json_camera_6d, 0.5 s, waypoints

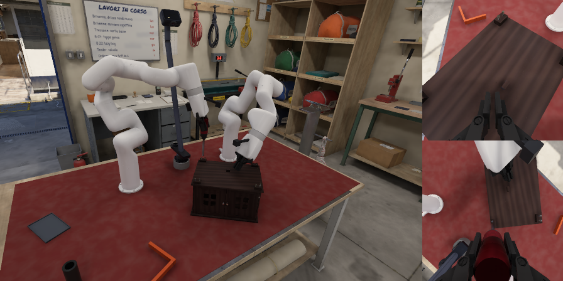R -32 -75 1073, 26 90 35, -21 41 -89, 36. L 129 114 1063, -53 85 4, -55 -38 74, 7. Camera 762, 5 -90 -42
{"right": {"position": [-0.032, -0.075, 1.073], "rotation": [0.942, -0.155, -0.296, -0.213, 0.407, -0.888], "gripper": 0.036}, "left": {"position": [0.129, 0.114, 1.063], "rotation": [-0.645, -0.374, -0.666, -0.550, -0.378, 0.745], "gripper": 0.007}}

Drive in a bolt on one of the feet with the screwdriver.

{"right": {"position": [-0.032, -0.077, 1.073], "rotation": [0.942, -0.157, -0.296, -0.212, 0.404, -0.890], "gripper": 0.027}, "left": {"position": [0.128, 0.120, 1.066], "rotation": [-0.643, -0.375, -0.668, -0.553, -0.375, 0.744], "gripper": 0.009}}
